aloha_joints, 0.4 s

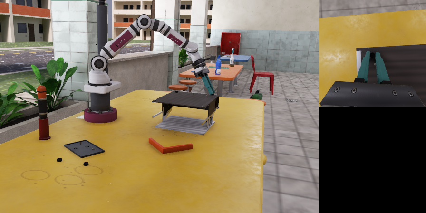R joints -27 41 82 -44 43 -130, 541 185 921, 50 -11 -86, -21 -98 0, 16. Camera 773 -1317 1193, -31 92 -23, 94 33 3
[-0.465, 0.716, 1.429, -0.759, 0.750, -2.266, 0.20]

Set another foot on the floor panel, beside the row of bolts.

[-0.469, 0.715, 1.458, -0.783, 0.710, -2.210, 0.12]
